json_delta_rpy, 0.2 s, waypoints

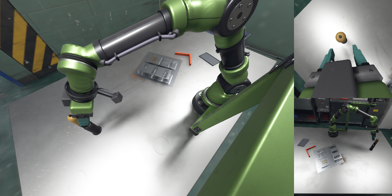R 278 529 204, 20 37 -91, 88 -47 0, 60. Camera 31 455 531, 39 -35 -85, -66 -75 0

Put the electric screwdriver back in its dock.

{"arm": {"position": {"x": -2.7, "y": -3.5, "z": 3.7}, "rotation": {"roll": -0.2, "pitch": 0.1, "yaw": 0.1}}}
